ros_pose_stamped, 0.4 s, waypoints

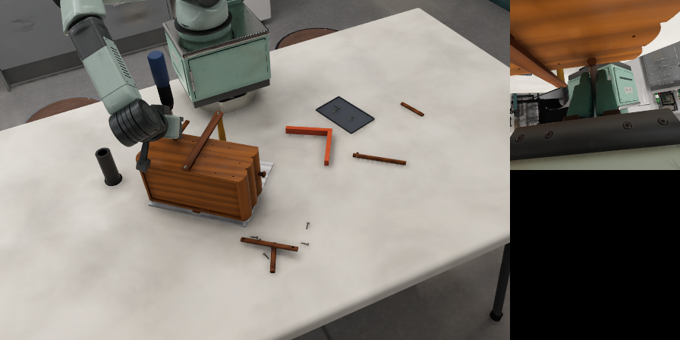R 320 -223 188, -62 40 -68, -55 -84 1, 10. Camera 1240 -336 920, -67 22 -70, 38 92 -8
pose: {position: {x: 0.3198, y: -0.2235, z: 0.1882}, orientation: {x: -0.877, y: 0.265, z: 0.386, w: 0.109}}
gripper: {position: 0.0103}

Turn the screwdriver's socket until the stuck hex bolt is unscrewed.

pose: {position: {x: 0.3210, y: -0.2205, z: 0.1881}, orientation: {x: -0.881, y: 0.252, z: 0.384, w: 0.113}}
gripper: {position: 0.0222}
